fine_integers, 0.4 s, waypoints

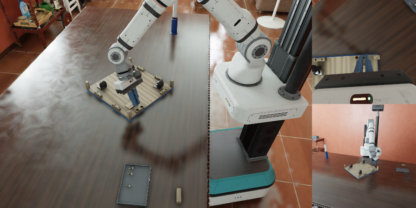R 565 58 69, -24 26 -94, 77 63 -2, 6. Base. Camera 612 829 776, -13 -72 -68, -99 17 0
56475,5753,6869,-12029,-25337,-1931,610,0,0,0

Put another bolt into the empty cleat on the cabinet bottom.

56508,5066,5650,-12095,-25073,-1979,393,1,0,-3
